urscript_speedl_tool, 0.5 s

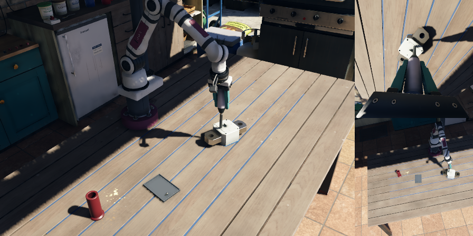R 144 688 1112, 11 97 20, -89 1 45, 32. Camera 860, -2 56 83, 100 4 0

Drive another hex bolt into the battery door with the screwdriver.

speedl(in_tool([0.001, 0.000, 0.002, 0.00, 0.00, 0.00]), a=5)
rq_move(255)
